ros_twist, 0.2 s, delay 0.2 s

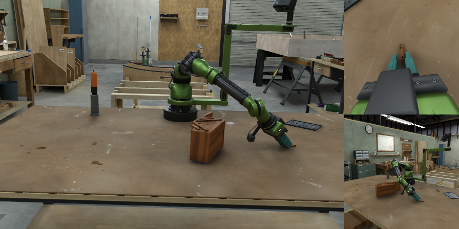R 393 408 18, -28 65 -71, 92 39 0, 23. Camera 1688 -30 473, -97 -1 -26, -1 100 3

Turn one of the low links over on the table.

twist: {linear: {x: -0.001, y: 0.002, z: 0.000}, angular: {x: 0.02, y: -0.01, z: 0.00}}
gripper: {position: 0.018}
